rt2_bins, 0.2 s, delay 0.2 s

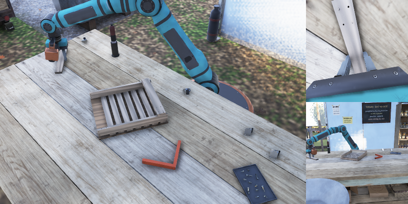R 590 -685 14, 0 0 -100, -77 64 0, 37. Base. Camera 1161 638 889, -52 -52 -68, -70 72 -1

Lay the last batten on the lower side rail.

0 134 144 141 128 128 128 254 128 128 128
